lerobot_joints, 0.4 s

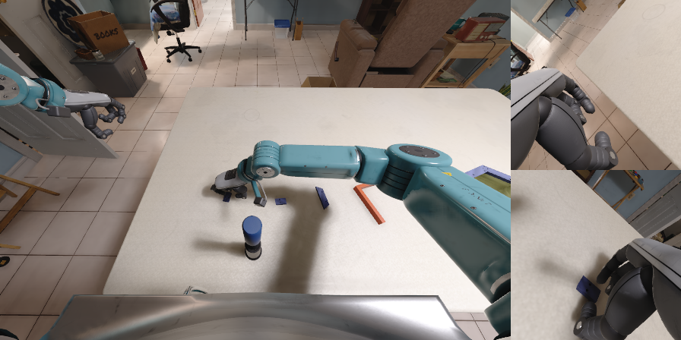R joints 75 16 -92 98 61 -48 5, 417 80 19, 0 0 -100, 18 98 0, 18, tips 17 23 107, 17 70 108, 6 43 74. L joints 103 78 -91 104 79 -56 19, 541 395 191, 0 0 -100, -98 19 0, 19, tips 17 -24 106, 17 -71 108, 6 -44 74. Torso joints 239. Base. Head 0 55. Camera 168 0 522, 57 0 -82, 0 -100 0
{"right_j1.pos": 75.4, "right_j2.pos": 16.2, "right_j3.pos": -91.5, "right_j4.pos": 98.4, "right_j5.pos": 61.2, "right_j6.pos": -48.4, "right_j7.pos": 5.5, "right_grip.pos": 19, "right_thumb_x.pos": 17.1, "right_thumb_y.pos": 23.4, "right_thumb_z.pos": 106.7, "right_index_x.pos": 16.8, "right_index_y.pos": 70.0, "right_index_z.pos": 108.0, "right_middle_x.pos": 6.1, "right_middle_y.pos": 43.3, "right_middle_z.pos": 74.3, "left_j1.pos": 102.7, "left_j2.pos": 77.6, "left_j3.pos": -90.8, "left_j4.pos": 104.3, "left_j5.pos": 79.2, "left_j6.pos": -55.6, "left_j7.pos": 19.4, "left_grip.pos": 19, "left_thumb_x.pos": 17.0, "left_thumb_y.pos": -23.6, "left_thumb_z.pos": 106.1, "left_index_x.pos": 16.8, "left_index_y.pos": -70.7, "left_index_z.pos": 107.6, "left_middle_x.pos": 6.5, "left_middle_y.pos": -43.9, "left_middle_z.pos": 73.7, "t1.pos": 239.5, "forward.pos": 0.0, "left.pos": 0.0, "turn_left.pos": 0.0, "pan.pos": 0.1, "tilt.pos": 55.1}

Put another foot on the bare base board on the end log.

{"right_j1.pos": 74.8, "right_j2.pos": 16.1, "right_j3.pos": -91.8, "right_j4.pos": 97.6, "right_j5.pos": 60.9, "right_j6.pos": -47.8, "right_j7.pos": 5.1, "right_grip.pos": 19, "right_thumb_x.pos": 17.2, "right_thumb_y.pos": 23.3, "right_thumb_z.pos": 106.7, "right_index_x.pos": 16.4, "right_index_y.pos": 70.1, "right_index_z.pos": 108.0, "right_middle_x.pos": 6.1, "right_middle_y.pos": 43.3, "right_middle_z.pos": 73.8, "left_j1.pos": 102.7, "left_j2.pos": 77.6, "left_j3.pos": -90.8, "left_j4.pos": 104.3, "left_j5.pos": 79.2, "left_j6.pos": -55.6, "left_j7.pos": 19.4, "left_grip.pos": 19, "left_thumb_x.pos": 16.8, "left_thumb_y.pos": -23.4, "left_thumb_z.pos": 105.9, "left_index_x.pos": 16.7, "left_index_y.pos": -70.7, "left_index_z.pos": 107.5, "left_middle_x.pos": 6.5, "left_middle_y.pos": -43.9, "left_middle_z.pos": 73.8, "t1.pos": 239.5, "forward.pos": 0.0, "left.pos": 0.0, "turn_left.pos": 0.0, "pan.pos": 0.1, "tilt.pos": 55.1}
